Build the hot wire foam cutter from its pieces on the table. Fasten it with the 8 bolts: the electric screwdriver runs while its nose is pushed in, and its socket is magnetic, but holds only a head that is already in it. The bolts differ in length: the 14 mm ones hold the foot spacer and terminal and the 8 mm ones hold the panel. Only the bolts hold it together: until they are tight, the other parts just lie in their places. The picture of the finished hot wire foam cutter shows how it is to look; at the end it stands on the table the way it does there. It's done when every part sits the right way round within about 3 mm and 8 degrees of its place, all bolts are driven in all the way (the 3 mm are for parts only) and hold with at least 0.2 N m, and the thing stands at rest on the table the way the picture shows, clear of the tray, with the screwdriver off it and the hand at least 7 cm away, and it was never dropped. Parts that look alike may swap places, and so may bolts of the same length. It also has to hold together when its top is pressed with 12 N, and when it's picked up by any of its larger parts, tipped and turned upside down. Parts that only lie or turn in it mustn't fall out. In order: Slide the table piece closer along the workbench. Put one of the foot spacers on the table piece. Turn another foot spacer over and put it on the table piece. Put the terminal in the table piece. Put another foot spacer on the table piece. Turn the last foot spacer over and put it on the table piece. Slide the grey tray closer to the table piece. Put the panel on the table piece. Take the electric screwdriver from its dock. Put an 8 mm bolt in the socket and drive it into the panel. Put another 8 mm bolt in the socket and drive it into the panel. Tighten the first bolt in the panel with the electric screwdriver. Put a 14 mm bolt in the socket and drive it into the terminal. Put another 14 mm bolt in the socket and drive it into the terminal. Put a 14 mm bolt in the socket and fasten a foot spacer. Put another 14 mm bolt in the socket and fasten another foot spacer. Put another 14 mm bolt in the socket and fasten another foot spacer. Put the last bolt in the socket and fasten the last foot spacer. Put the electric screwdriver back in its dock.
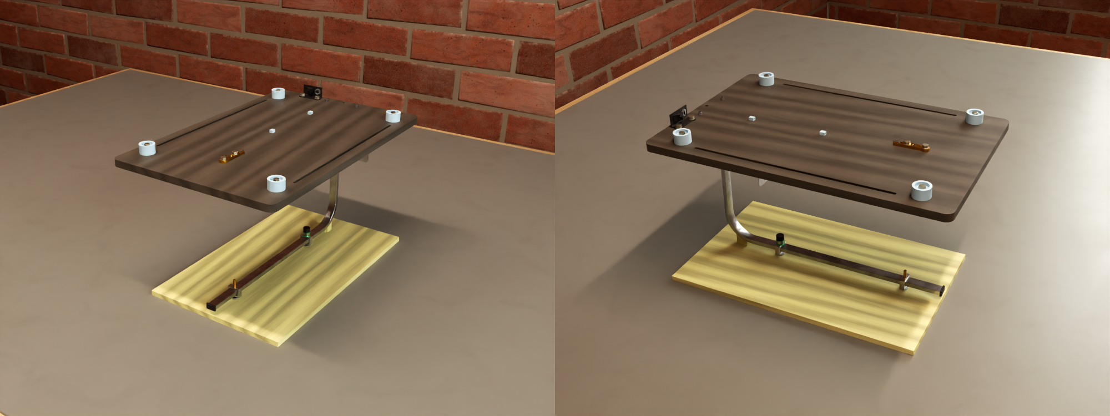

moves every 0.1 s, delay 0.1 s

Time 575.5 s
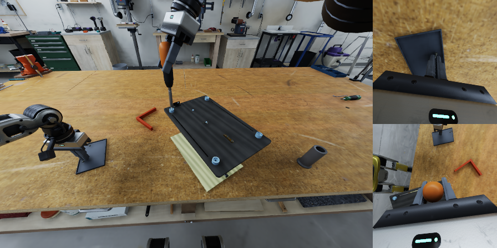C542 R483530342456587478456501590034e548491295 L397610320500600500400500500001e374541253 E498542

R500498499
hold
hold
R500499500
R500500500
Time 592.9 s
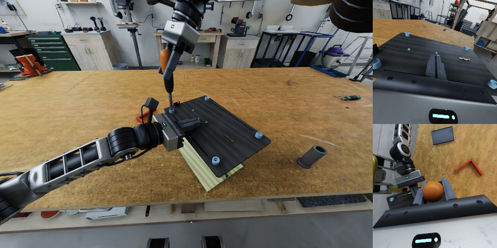C542 R483535341455587478456500590034e551491296 L509565325585515551552500414001e398574270 E498542

hold
hold
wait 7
R500503500
R500500500
R500496500
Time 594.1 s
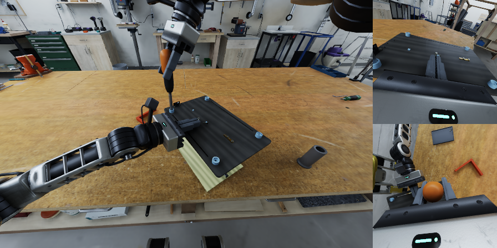C542 R483534341455587479456500590034e551491296 L509565325585515551552500414001e398574270 E498542

R501493500
R501488499500501499500 L500502500
R503483498500503499500
R508485495500510499500 L500501500
R517488490500519498500e534477483 L500499500
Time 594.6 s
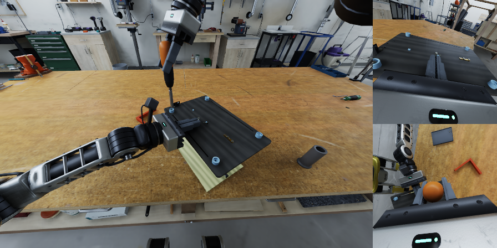C542 R483529340456587480460501591034e550489294 L509565325585515551552500414001e398574270 E498542

R526488484501528498500 L500497500
R531488480501535499500e550468462 L500494499
R533489478500537500500 L499494500
R532490479500536501500e539477455 L500495500
R526492483500529502500e530486464 L500497500
